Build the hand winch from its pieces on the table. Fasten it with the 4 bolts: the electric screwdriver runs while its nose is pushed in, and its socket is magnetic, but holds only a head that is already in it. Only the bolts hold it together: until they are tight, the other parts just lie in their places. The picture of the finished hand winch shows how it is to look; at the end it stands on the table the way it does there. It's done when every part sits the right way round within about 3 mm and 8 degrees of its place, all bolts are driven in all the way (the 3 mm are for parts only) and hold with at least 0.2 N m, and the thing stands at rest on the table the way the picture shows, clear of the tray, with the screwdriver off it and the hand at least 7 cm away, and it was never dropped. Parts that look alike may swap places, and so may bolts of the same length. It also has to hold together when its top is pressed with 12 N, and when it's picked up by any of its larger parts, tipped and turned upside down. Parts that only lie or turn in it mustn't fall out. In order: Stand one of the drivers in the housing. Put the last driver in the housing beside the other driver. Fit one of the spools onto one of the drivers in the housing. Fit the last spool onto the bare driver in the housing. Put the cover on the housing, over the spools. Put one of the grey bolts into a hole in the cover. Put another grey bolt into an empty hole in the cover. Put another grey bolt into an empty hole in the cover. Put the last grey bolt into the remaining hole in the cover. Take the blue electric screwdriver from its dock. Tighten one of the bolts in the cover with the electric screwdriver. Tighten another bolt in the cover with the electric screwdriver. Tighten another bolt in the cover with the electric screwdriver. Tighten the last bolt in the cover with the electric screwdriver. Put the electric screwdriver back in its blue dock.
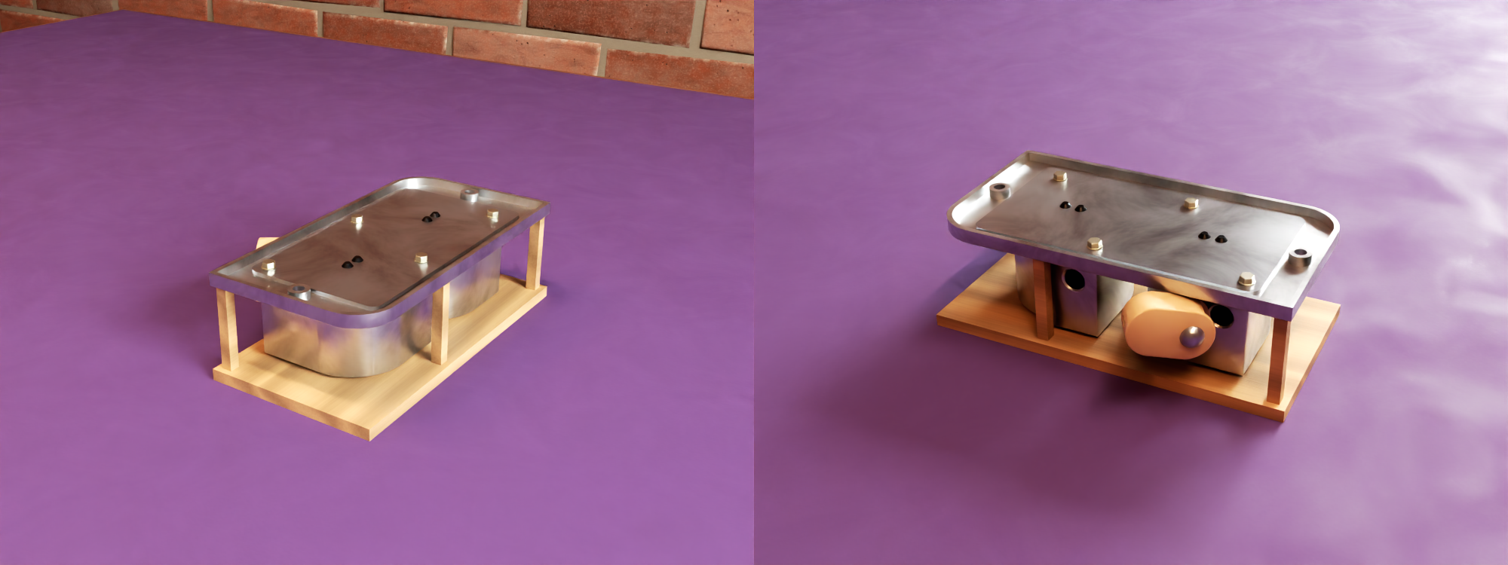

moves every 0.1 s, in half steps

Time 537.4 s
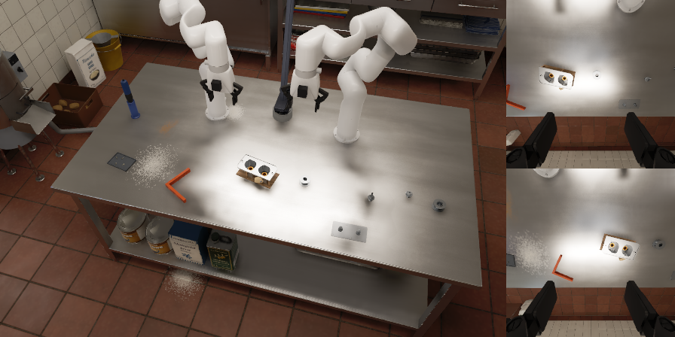C549 R460757563499600500596500470089e420707660 L538750541500600499596500472089e624708598

hold
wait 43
L504502498500498500500
L514508493500486500500
L526518485500472500500
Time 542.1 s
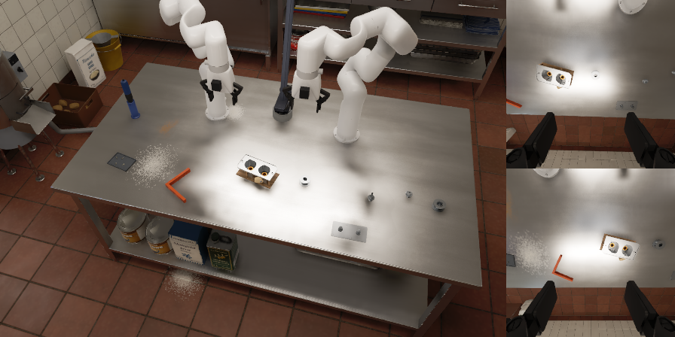C549 R460757563499600500596500470089e420707660 L540751540500600499598500479089e624708599

L536526479500462500500
L545534474500454500500
L552540469500444500500
L555546467500438500500
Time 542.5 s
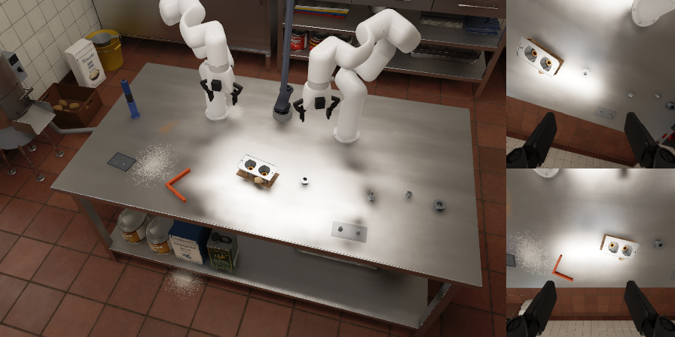C549 R460757563499600500596500470089e420707660 L550759534501600499599499517089e627709603

L556550469500436500500
L558552468498436501500
L558554468500434500500
L555552467500436500500
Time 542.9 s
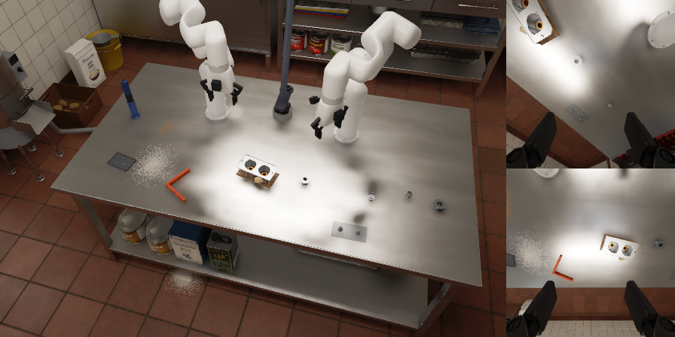C549 R460757563499600500596500470089e420707660 L561770527501600500579499561089e628710609

L554554470500436500500
L554556470498436501500
L553558468497436499500
L553560468499436498500
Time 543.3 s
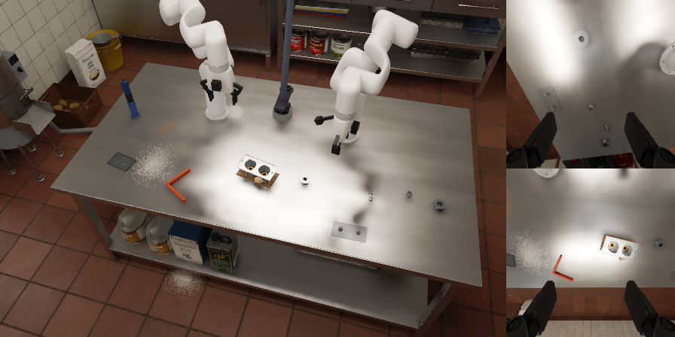C549 R460757563499600500596500470089e420707660 L573783520501600500541499591089e625709613

L553560473500434500500
L553558473498436501500
L552560471498436501500e479492490
L551564472499436498500
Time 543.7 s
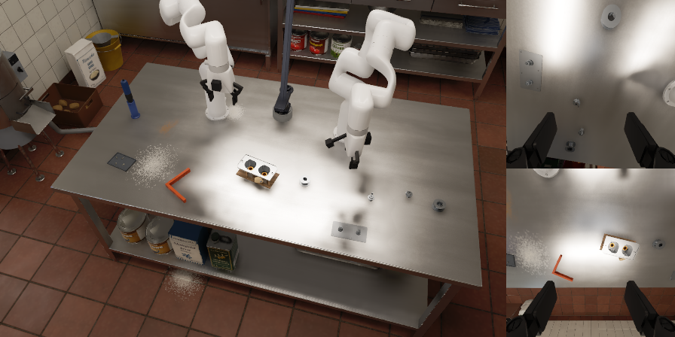C549 R460757563499600500596500470089e420707660 L584796513501600501492499600089e620707611

L550562470499434498500
L548562471498436501500
L550562470498436501500
L548562471499438498500
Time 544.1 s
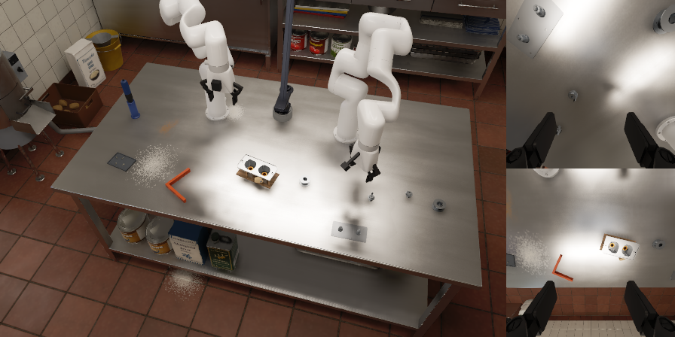C549 R460757563499600500596500470089e420707660 L595810506501600502446499584089e612704604

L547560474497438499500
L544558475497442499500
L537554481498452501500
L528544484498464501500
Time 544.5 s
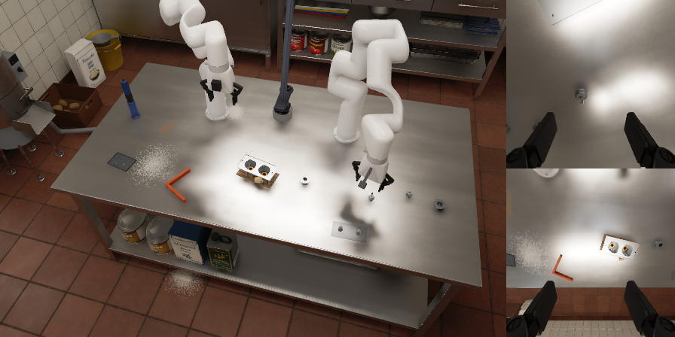C549 R460757563499600500596500470089e420707660 L605822502500600501417499556089e604704592

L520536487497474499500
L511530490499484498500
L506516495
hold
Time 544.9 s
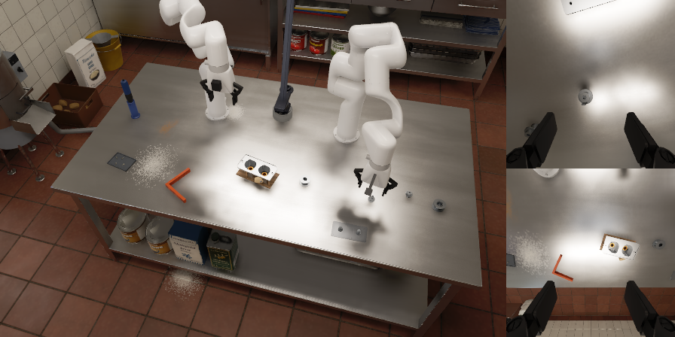C549 R460757563499600500596500470089e420707660 L607827500500600501412500548089e599705586

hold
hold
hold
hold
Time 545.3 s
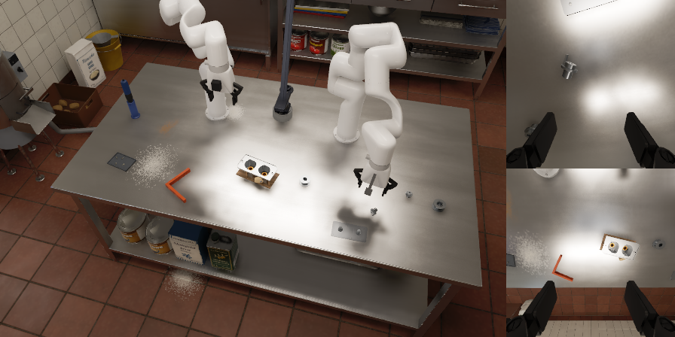C549 R460757563499600500596500470089e420707660 L607827500501600501412500548089e599704586

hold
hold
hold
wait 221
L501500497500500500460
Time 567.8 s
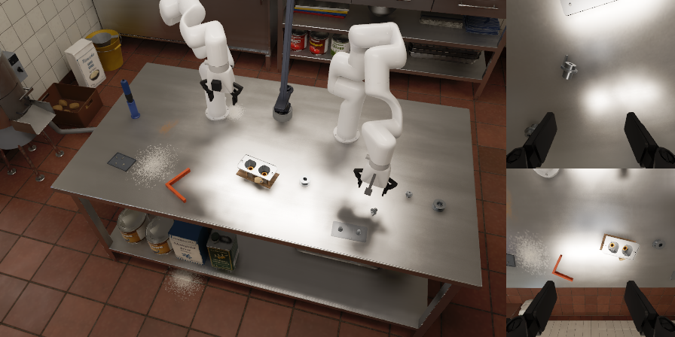C549 R460757563499600500596500470089e420707660 L607827500501600501412500548089e599704586

L500502487506508495460
L499506476515516486460
L498510465520522478460
L500514457526526476469
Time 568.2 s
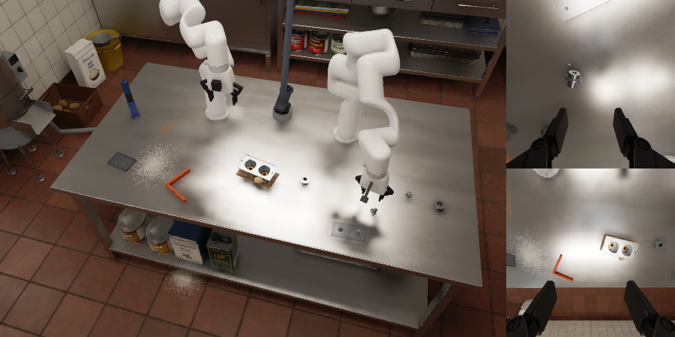C549 R460757563499600500596500470089e420707660 L607828494513599512419503559058e593707577

L499520454531528473500
L498526452533530472500
L498528461529526478500
L499526467525520483500e453556439
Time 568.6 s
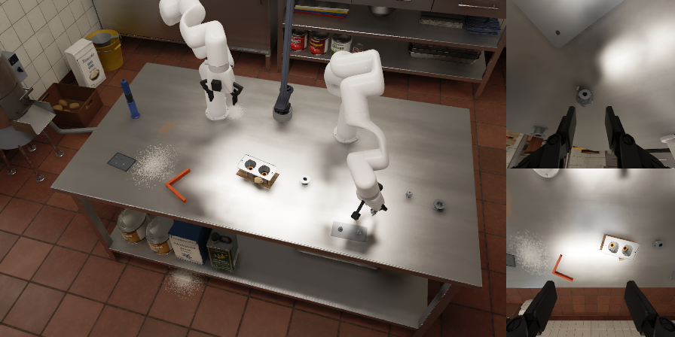C549 R460757563499600500596500470089e420707660 L607834485533590528433501574041e580718560

L499526480516514487500
L499526489510508493500
L503520496
L501516497
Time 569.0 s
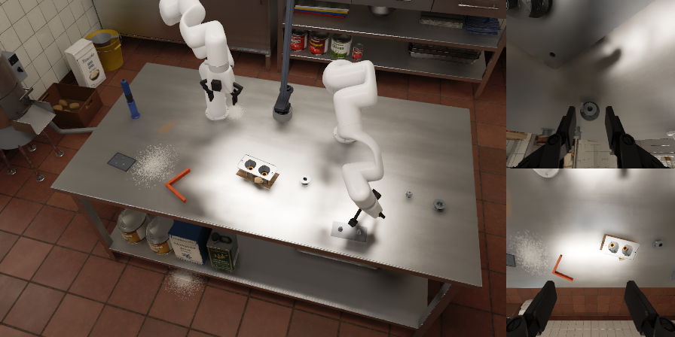C549 R460757563499600500596500470089e420707660 L607839483539586532437499577041e575725553

L499514498500502500500
L503510501
L501506502
L500502500
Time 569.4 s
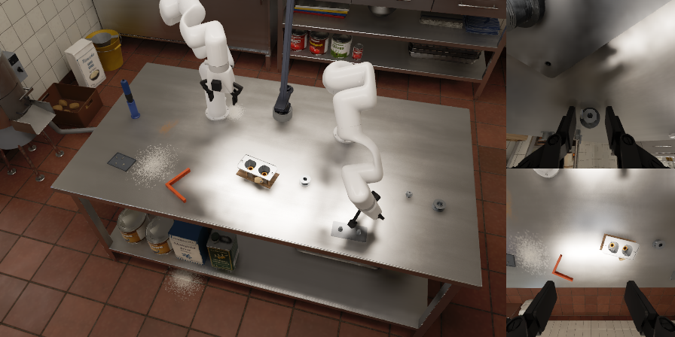C549 R460757563499600500596500470089e420707660 L607841483539586532437499578041e574726552

hold
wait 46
L500500500500500500468
hold
hold
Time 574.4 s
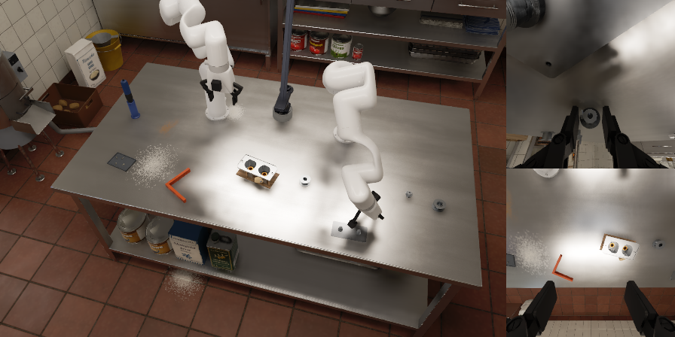C549 R460757563499600500596500470089e420707660 L607841483539586532437499578029e574726552

hold
hold
hold
hold
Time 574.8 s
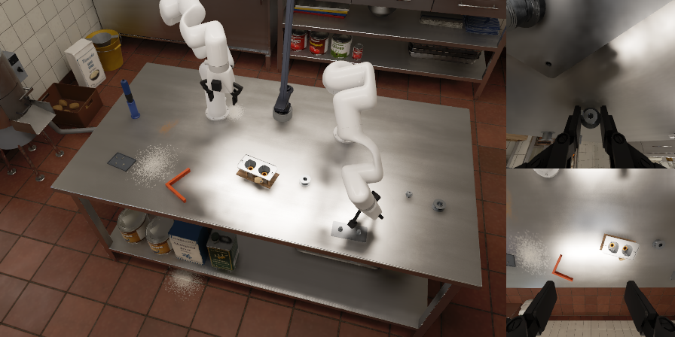C549 R460757563499600500596500470089e420707660 L607841483539586532437499578027e574726552

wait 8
L500494500
L500486500
L502480499498500505500
L502478499496502513500
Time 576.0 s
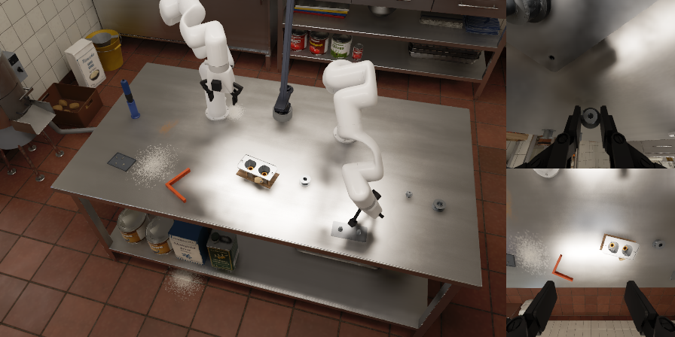C549 R460757563499600500596500470089e420707660 L607838483538587532437499578027e575725553

L503476501493504526500
L501480502491506536500
L506486504488508547500
L504490503484510556500
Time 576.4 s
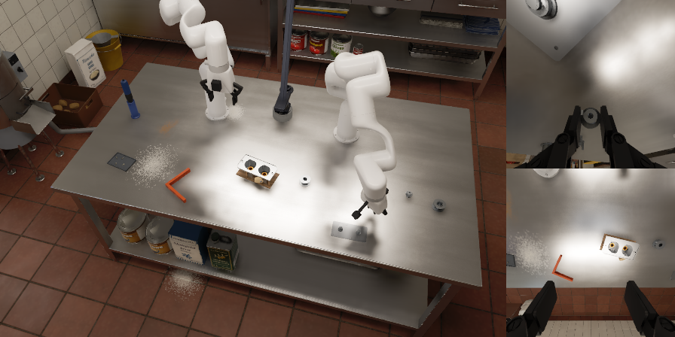C549 R460757563499600500596500470089e420707660 L607834483516596525443489581027e585717558

L504494503480510562500
L503498505477512564500
L506500504474512563500
L504500503471512562500
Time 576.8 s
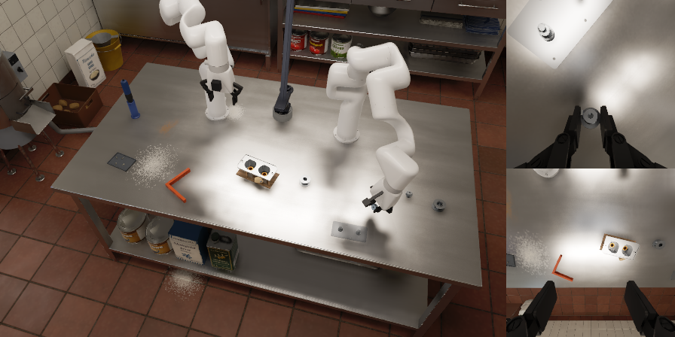C549 R460757563499600500596500470089e420707660 L608833484475596510458480588027e597713562

L505500502469510563500
L505502502467508562500
L504504500463508559500
L504504500465506554500
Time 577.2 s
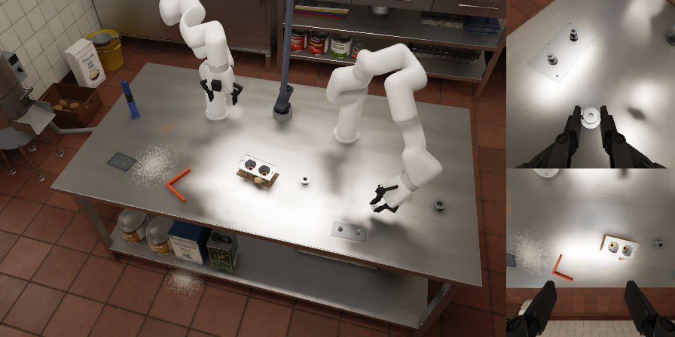C549 R460757563499600500596500470089e420707660 L609833484436577492472487595027e608716559

L503508501469504545500
L503512501474502538500e539536467
L503516501481502528500
L504518503489500517500
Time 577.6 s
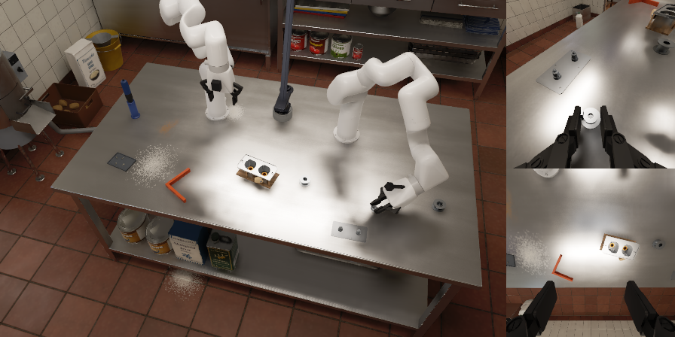C549 R460757563499600500596500470089e420707660 L609835485418554481477498597027e617723553

L502510499495500507500
L497506499
hold
hold
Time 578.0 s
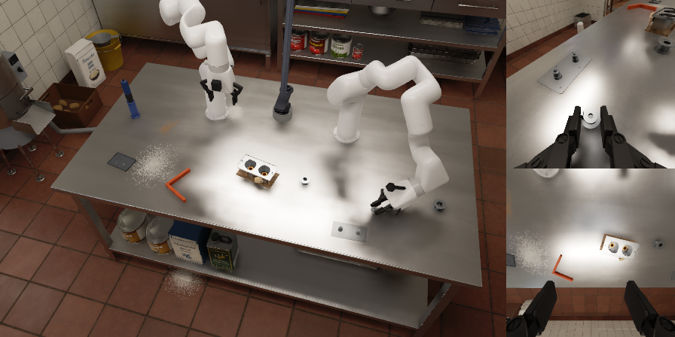C549 R460757563499600500596500470089e420707660 L609836485416551480477500597027e618725551

hold
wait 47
L500502500
hold
L499504498
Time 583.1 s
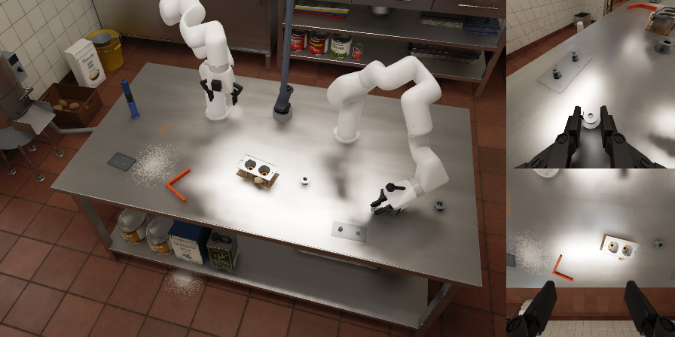C549 R460757563499600500596500470089e420707660 L609837485416551480477500597027e618725551

L499506498
L498508501
L500506500
L500506500
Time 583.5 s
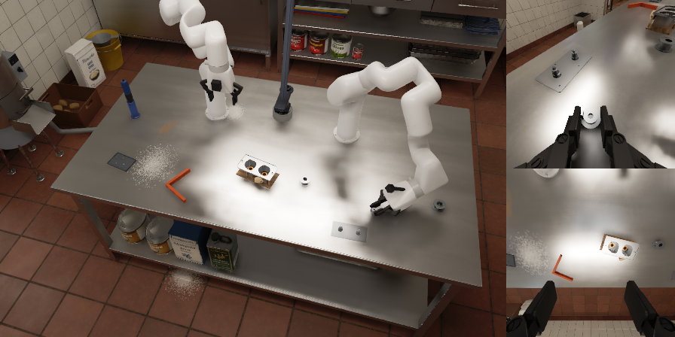C549 R460757563499600500596500470089e420707660 L609838485416551480477500597027e619726550

hold
L500500500
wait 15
L500500500500500500514
hold
hold
hold
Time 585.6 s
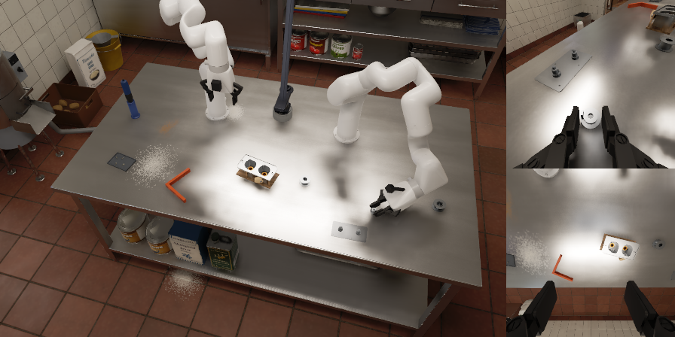C549 R460757563499600500596500470089e420707660 L609838485416551480477500597036e619726550

hold
hold
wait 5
L503498501
L503494501
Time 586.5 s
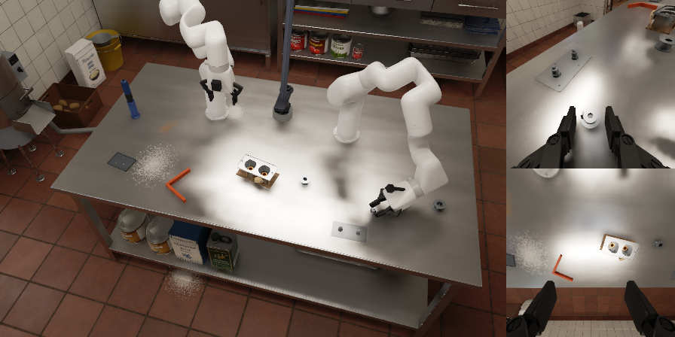C549 R460757563499600500596500470089e420707660 L609838485416551480477500597041e619726550

L505490502
L508486503
L513480503
L513474503
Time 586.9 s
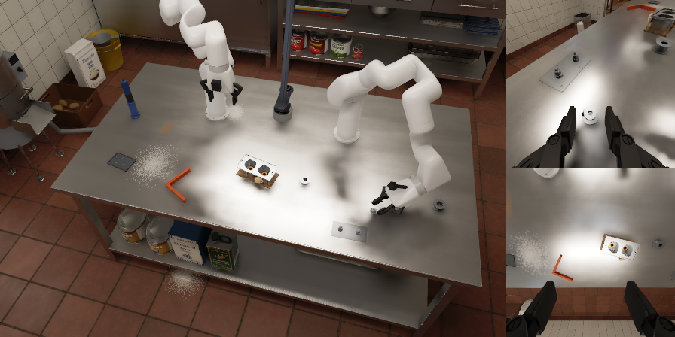C549 R460757563499600500596500470089e420707660 L611834485416551480477500597041e619724552

L513472503504496498500
L513472503511492495500
L510472502520488490500
L507472501528482485509
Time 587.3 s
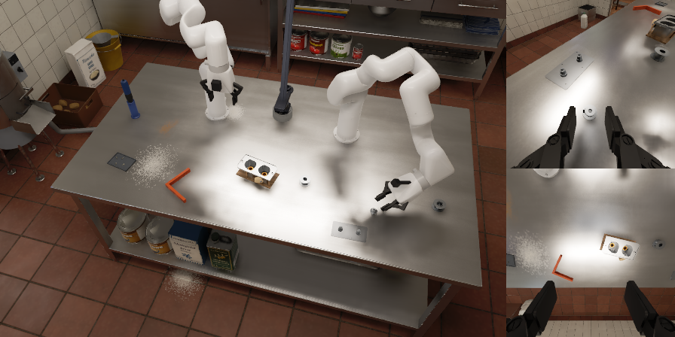C549 R460757563499600500596500470089e420707660 L614828485421557480469491595041e616720557

L504474500537476481500
L499472498542470476500
L495474496543464474500
L493476495544460473500
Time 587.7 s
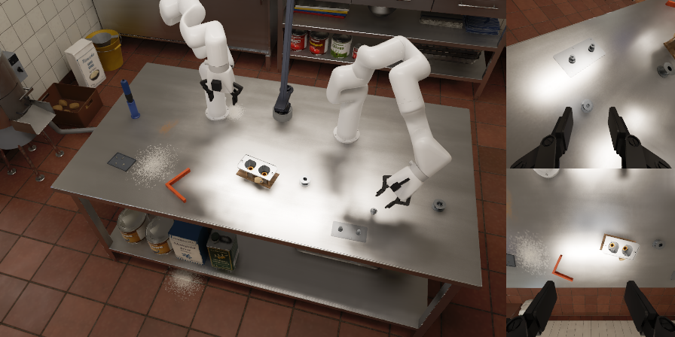C549 R460757563499600500596501470089e420707660 L614823485437575483444471578050e608712566

L490480494542458472500
L490480494538456469500
L487482493535454468500
L486488491533452467500
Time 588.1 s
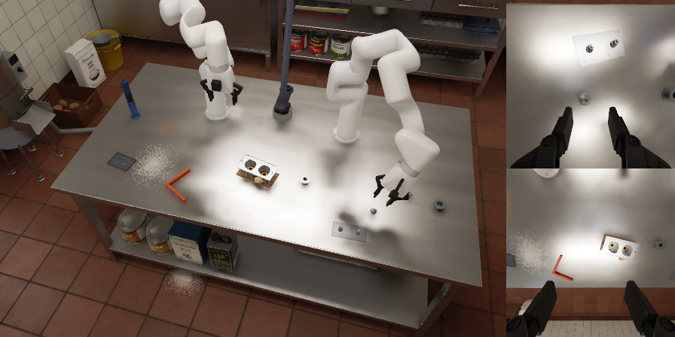C549 R460757563499600500596501470089e420707660 L612819483460591489416468545050e602708574

L484496490530450467500
L484502490526450467500
L486512491521450467500
L490520494518452469500
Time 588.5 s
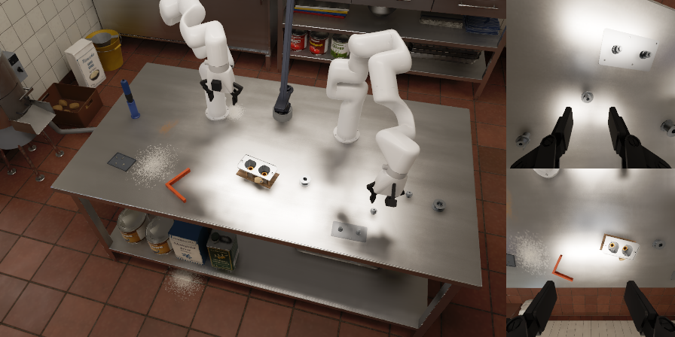C549 R460757563499600500596501470089e420707660 L610821481485599495401485506050e598707575

L492526497514460475500
L494524496510470479500
L499524498506478486500
L497522499502486490500
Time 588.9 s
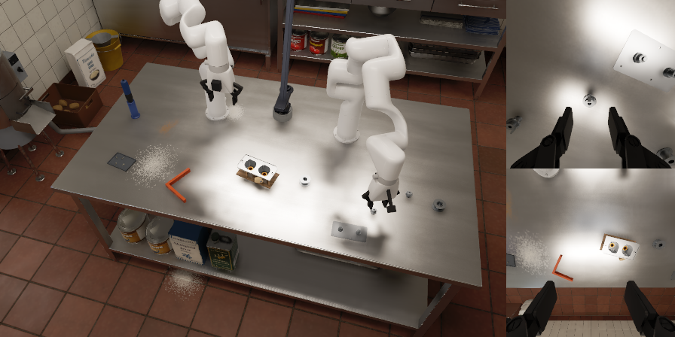C549 R460757563499600500596500470089e420707660 L609826481499600500401499485050e595709571

hold
L498504501
hold
hold
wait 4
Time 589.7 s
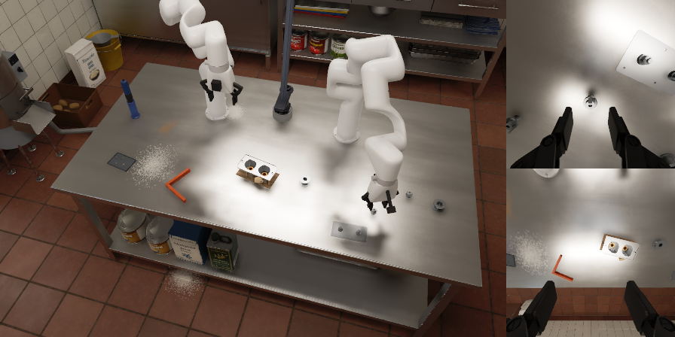C549 R460757563499600500596500470089e420707660 L609827481500600500401500484050e594709571

hold
L500500500502500499500
hold
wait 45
L498502501500500500463
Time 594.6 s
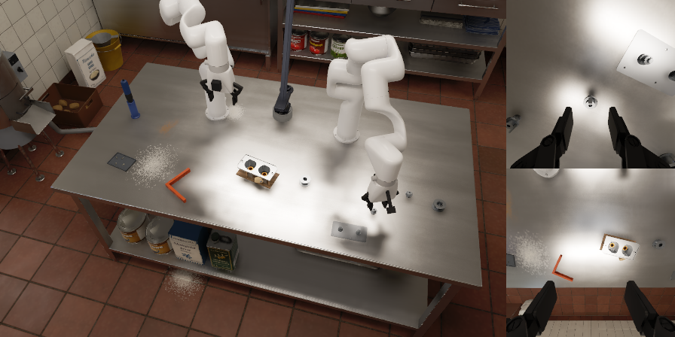C549 R460757563499600500596500470089e420707660 L609827481500600501401500484050e594709570

L498508505
L500516509501502502500
L501520511
L500520509500502500500
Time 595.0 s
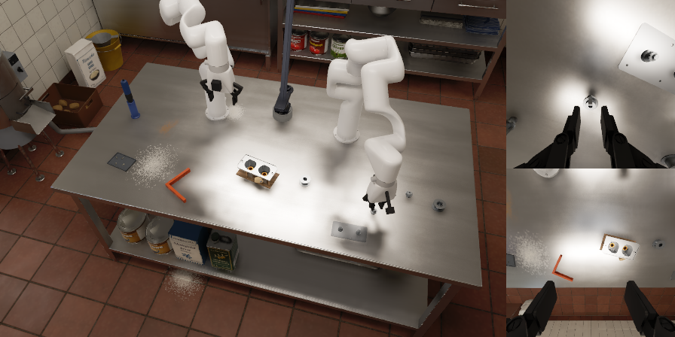C549 R460757563499600500596500470089e420707660 L609830483500600501401500484024e594710570

L498522505
L500520504
L501514502
L500510500
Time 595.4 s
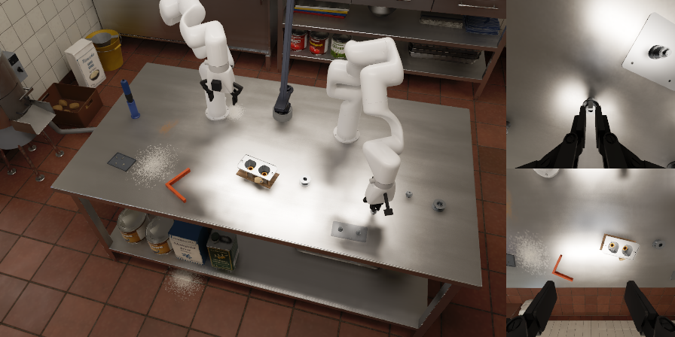C549 R460757563499600500596500470089e420707660 L609834484500600501401500485013e593711568

hold
hold
hold
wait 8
L500502500
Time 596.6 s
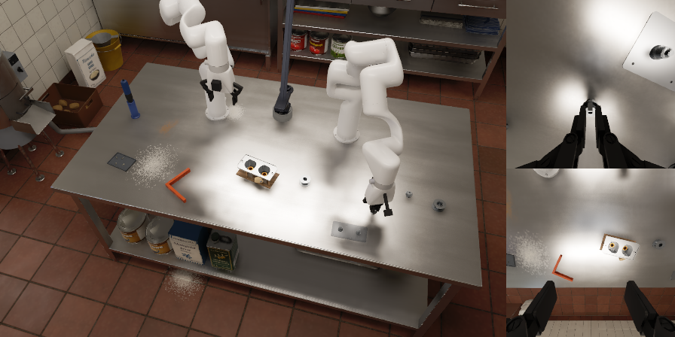C549 R460757563499600500596500470089e420707660 L609835484500600501401500485013e593711567

L500504500
L500506500
L500506500
L500506500
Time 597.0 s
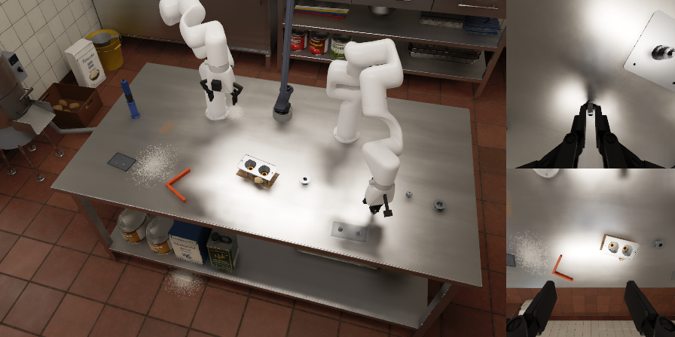C549 R460757563499600500596500470089e420707660 L609836483500600501401500485013e593711567

L498506501
L500500500
hold
hold
hold
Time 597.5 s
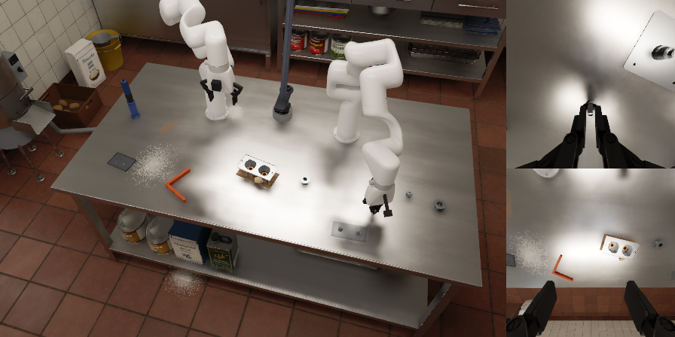C549 R460757563499600500596500470089e420707660 L609836483500600501401500485013e593711567

hold
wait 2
L498500501500500500487
hold
hold
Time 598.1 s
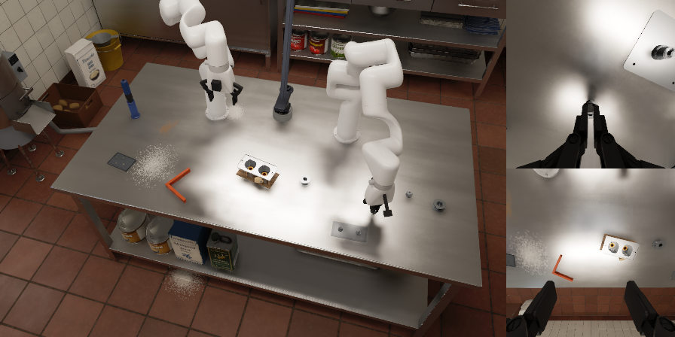C549 R460757563499600500596500470089e420707660 L609836484500600501401500485006e593711567

L500502500
L500502500
hold
hold
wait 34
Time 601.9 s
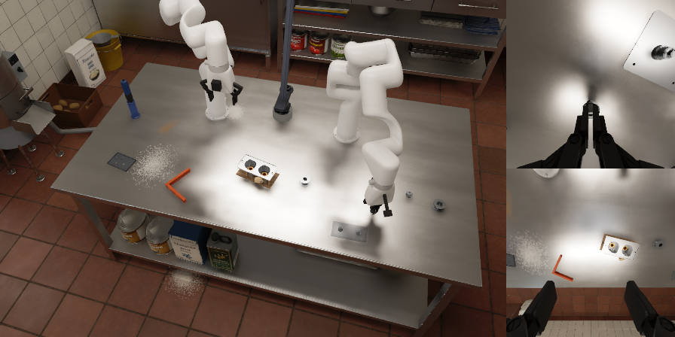C549 R460757563499600500596500470089e420707660 L609836483500600501401500485005e593711567

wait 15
L500496500
L500490500
L499478498
L499470498
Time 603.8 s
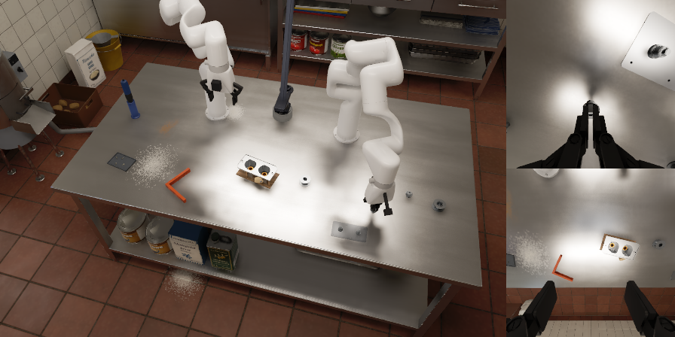C549 R460757563499600500596500470089e420707660 L608833484500600501401500485005e594710568

L494462501500502500500
L486456507500506500500
L471452513500510500500
L456456520502514499500
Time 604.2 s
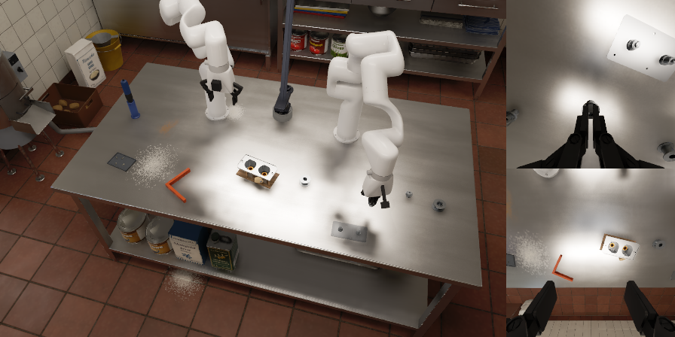C549 R460757563499600500596500470089e420707660 L604823486500600501400500491005e595707576

L440460528502520499500
L428462535500522500500
L418470542500524500500
L408474545500528500500
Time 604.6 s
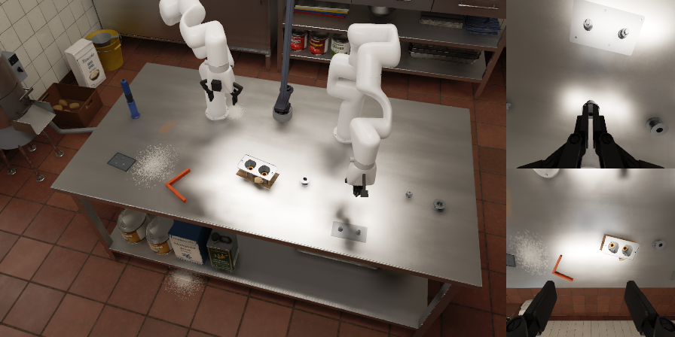C549 R460757563499600500596500470089e420707660 L588816494500600500400500508005e597704587

L406478544503528501500
L406480541503528501500
L406482541500526500500
L409484542500526500500
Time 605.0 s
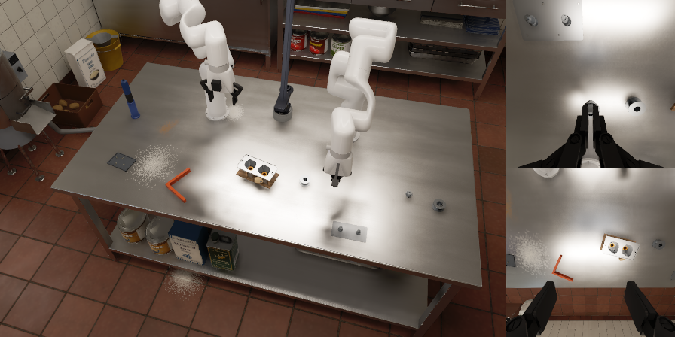C549 R460757563499600500596500470089e420707660 L567812503501600500404501528005e599703594

L410486544501528502500
L406486544501528502500
L406488544500526500500
L406492541500528500500
